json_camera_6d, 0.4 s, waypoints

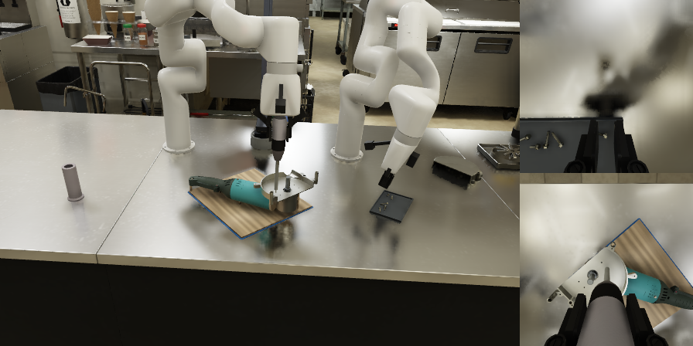R 51 -108 1040, -3 95 32, -100 -4 4, 38. L 406 19 1264, -20 80 57, 55 -39 74, 15. Camera 674, 3 -88 -48
{"right": {"position": [0.051, -0.108, 1.040], "rotation": [-0.048, 0.314, -0.948, -0.999, -0.040, 0.037], "gripper": 0.038}, "left": {"position": [0.406, 0.019, 1.264], "rotation": [-0.814, -0.455, 0.361, 0.547, -0.390, 0.741], "gripper": 0.015}}

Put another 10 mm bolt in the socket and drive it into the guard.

{"right": {"position": [0.051, -0.110, 1.040], "rotation": [-0.048, 0.313, -0.949, -0.999, -0.039, 0.038], "gripper": 0.000}, "left": {"position": [0.406, 0.019, 1.264], "rotation": [-0.814, -0.455, 0.361, 0.547, -0.390, 0.741], "gripper": 0.015}}
